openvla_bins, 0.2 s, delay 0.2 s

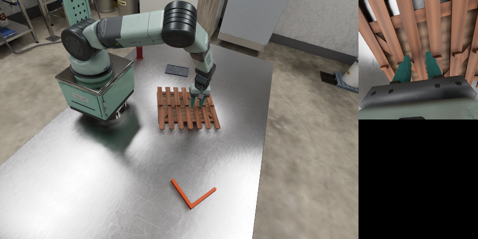R 91 -81 1049, -12 65 75, -99 -2 -14, 36. Camera 773, 12 -65 -75

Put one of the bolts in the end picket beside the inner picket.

119 97 142 127 131 132 32
